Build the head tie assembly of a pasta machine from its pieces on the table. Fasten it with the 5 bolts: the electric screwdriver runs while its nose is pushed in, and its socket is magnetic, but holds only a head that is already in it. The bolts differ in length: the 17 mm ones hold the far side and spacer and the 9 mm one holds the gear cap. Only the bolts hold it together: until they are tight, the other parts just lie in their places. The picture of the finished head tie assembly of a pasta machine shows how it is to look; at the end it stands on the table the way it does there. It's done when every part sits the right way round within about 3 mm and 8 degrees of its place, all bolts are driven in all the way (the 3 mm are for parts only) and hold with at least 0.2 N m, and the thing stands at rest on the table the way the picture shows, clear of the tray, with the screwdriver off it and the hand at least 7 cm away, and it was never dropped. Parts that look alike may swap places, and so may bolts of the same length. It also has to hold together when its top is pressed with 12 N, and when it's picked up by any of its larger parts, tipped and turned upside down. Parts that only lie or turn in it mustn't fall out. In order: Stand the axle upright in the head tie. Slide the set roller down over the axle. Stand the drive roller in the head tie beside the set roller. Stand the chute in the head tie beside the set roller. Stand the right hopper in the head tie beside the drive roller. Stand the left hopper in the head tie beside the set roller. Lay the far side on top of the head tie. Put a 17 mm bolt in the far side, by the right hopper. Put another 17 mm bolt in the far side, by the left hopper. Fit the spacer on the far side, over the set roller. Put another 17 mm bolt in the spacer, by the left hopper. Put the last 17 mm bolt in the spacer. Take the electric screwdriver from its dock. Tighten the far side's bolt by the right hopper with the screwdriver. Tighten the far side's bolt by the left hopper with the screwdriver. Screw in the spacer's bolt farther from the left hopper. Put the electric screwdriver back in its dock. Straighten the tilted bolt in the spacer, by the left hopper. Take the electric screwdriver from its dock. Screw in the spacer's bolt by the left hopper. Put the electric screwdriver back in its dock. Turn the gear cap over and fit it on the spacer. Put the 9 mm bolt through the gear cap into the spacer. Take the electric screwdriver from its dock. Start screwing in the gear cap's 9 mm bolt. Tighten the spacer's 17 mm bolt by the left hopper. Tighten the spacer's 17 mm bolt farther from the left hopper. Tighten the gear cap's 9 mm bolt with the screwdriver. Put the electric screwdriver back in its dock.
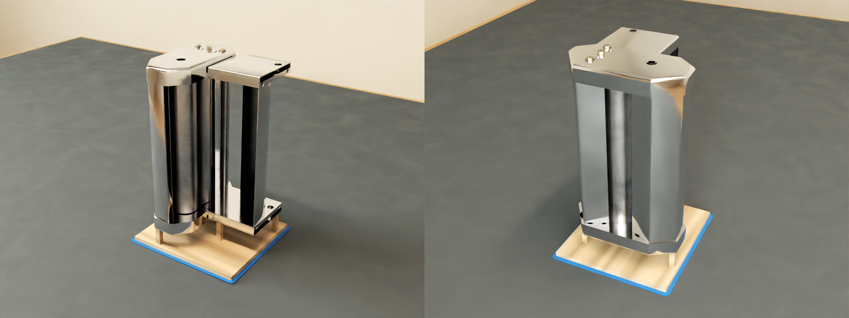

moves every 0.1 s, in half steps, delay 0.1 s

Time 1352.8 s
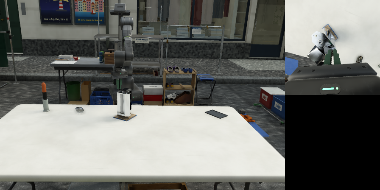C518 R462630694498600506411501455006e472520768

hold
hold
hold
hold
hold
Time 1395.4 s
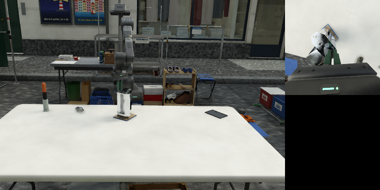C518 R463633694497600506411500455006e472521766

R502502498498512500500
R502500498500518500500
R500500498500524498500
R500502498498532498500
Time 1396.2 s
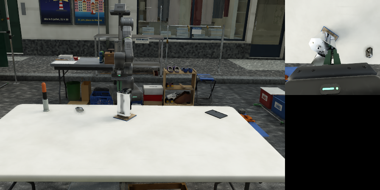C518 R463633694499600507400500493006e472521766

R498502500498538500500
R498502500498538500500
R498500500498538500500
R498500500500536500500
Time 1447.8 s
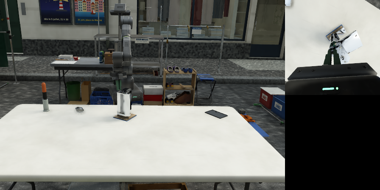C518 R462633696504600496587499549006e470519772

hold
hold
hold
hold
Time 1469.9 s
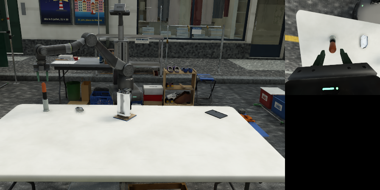C518 R317628720500600500597500526050e399552761

R502536500
R502544500
R502550500
R502552500
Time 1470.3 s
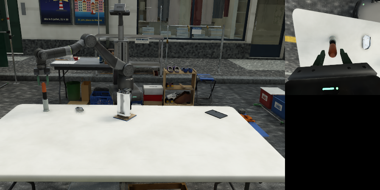C518 R317636720500600500597500526050e398553760

R502548500
R502540500500500500500
R502532502
R502522502
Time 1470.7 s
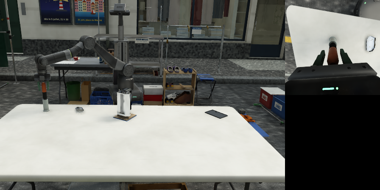C518 R317646720500600500597500526050e396556758

R500510502
hold
hold
R502498500500500500460
R502498500500500500460
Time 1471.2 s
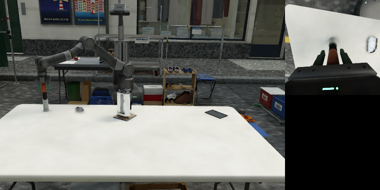C518 R317648720500600500597500526050e396558758

R502498500500500500460
R502498502
hold
R502498502500500500467
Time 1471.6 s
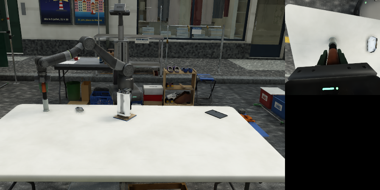C518 R317648720501600500597499526030e396558758

hold
hold
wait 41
R500488500
R500468500
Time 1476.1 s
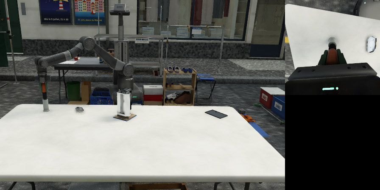C518 R317648720501600500597499526030e395558758

R500446502
R504428504
R502416502
R502406502
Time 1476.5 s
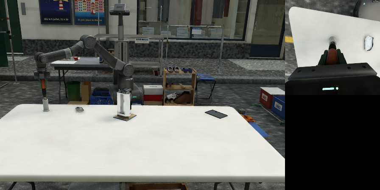C518 R317639720501600500597499526030e398555759

R510406501500494500500
R524414498500482500500
R546426493500472500500
R569438490500466500500
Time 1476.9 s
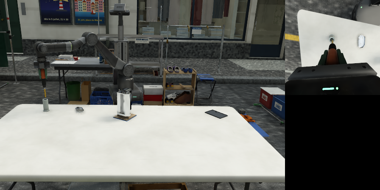C518 R319619720501600500595499532030e402549761

R587446488500464500500
R593450486498466500500
R595456484498468500500
R599460484500468500500
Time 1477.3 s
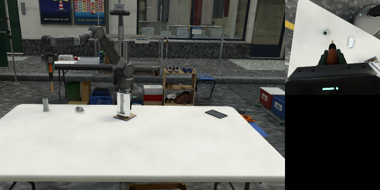C518 R336608717500600499583500555030e415536765

R601462485500468500500
R599462486500470500500
R599464486500470500500
R599466486500470500500
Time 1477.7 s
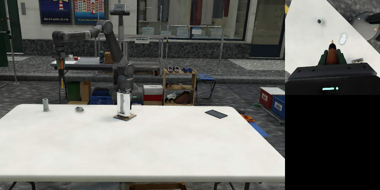C518 R360599713500600499566501575030e434524771

R601466485500470498500
R601466485500470498500
R599468486500470500500
R599470484500470500500
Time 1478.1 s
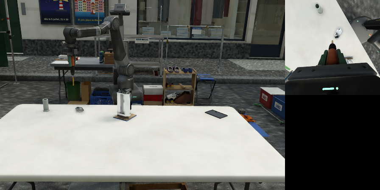C518 R382592709500600499547501588030e446519777

R599470484500470500500
R601472485498472500500
R603474485498472498500
R601474483500470498500
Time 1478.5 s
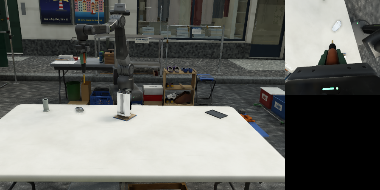C518 R401587706500600499529501596030e454516782

R601476483500468500500
R603476483500468500500
R605478483500468500500
R603482485500468500500
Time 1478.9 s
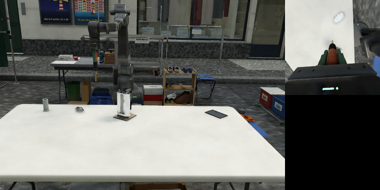C518 R423583702500600499506501600030e461514787

R603486485500468498500
R603490485500466498500
R597494484498464500500
R589500486498464500500
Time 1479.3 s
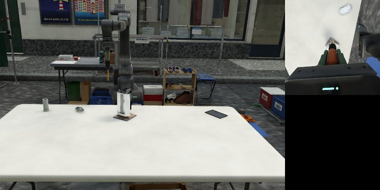C518 R448580698500600499477501597030e467514789

R571506489500468498500
R552514493500474498500
R532522496500480500500
R514526499500486500500
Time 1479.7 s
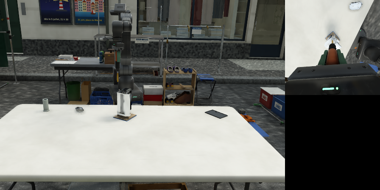C518 R461582696501600499458502591030e469514789

R504522502
R500510502
hold
hold
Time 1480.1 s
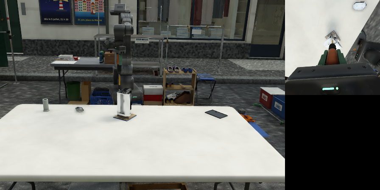C518 R463587695501600499452501588030e469514788

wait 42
R504504504
R514514505
R520524507
R522530507502498500500
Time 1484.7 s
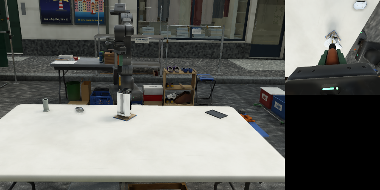C518 R464588696501600499453501588030e470514788

R516530505
R508524501502500500500
R500514502
hold
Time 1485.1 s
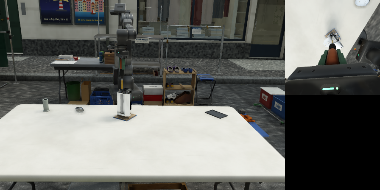C518 R468595696501600500452500588030e471514786

R500498504
hold
hold
hold
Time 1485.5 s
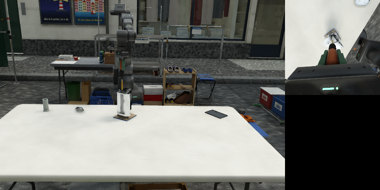C518 R468596696501600500452500588030e471514786

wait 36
R500498502
R500500502
R500502502
R500502502
R500502502
